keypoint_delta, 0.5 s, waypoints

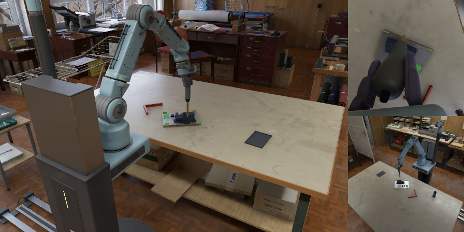R 53 508 1417, 15 97 -20, -77 -1 -64, 34. Base. Camera 1543, -1 44 90, 100 2 0

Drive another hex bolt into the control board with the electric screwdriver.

R398512584478499472489500511
